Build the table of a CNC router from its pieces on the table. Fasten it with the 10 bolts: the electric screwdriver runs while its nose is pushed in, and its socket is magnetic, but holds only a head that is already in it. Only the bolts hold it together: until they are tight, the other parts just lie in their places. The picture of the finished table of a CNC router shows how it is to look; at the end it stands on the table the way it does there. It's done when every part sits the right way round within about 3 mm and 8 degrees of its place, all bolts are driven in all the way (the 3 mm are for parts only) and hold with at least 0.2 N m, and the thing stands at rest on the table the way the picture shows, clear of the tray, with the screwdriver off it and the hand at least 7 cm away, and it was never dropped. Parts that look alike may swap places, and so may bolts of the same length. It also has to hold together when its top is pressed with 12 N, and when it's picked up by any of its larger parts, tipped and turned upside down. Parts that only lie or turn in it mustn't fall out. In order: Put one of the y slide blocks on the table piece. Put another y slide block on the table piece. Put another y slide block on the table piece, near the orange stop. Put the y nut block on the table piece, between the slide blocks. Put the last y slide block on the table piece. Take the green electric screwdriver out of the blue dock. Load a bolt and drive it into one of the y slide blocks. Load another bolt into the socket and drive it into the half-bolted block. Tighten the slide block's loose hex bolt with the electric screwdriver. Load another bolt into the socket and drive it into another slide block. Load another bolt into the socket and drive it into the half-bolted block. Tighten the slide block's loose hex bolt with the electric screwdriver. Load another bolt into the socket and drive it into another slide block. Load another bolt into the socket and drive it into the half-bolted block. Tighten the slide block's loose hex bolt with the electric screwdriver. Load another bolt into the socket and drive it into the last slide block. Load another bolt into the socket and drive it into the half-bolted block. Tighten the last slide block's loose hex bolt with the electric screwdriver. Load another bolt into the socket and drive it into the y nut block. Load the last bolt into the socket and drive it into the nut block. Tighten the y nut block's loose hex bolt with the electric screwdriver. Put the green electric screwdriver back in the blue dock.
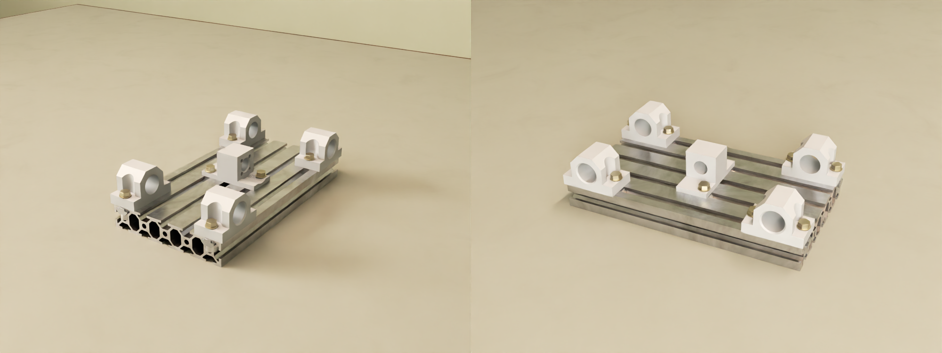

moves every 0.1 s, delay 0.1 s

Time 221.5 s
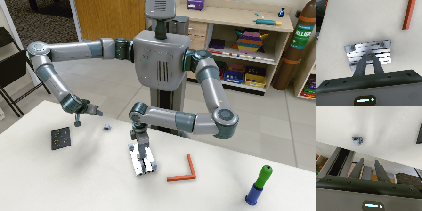C539 R415701489511575566401502513043e356618503 L483711422501600499530499405023e567642408

R495528516506488502500
R497529510503493501500
R499523505
R500514503
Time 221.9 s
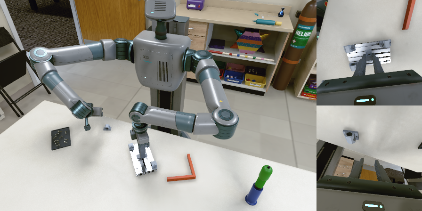C539 R413709494500570571400500500043e359623498 L483711422501600499531499405023e567642408

hold
R501502501
hold
hold
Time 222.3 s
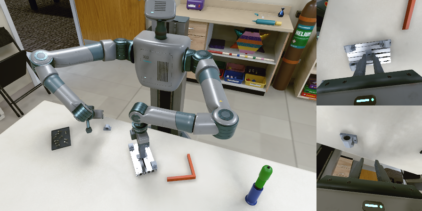C539 R413712495499571571400500499043e359624498 L483711422501600499531499405023e567642408

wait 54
L501500501
L501501502
L501502502
L501503502
L501503502
L501503502
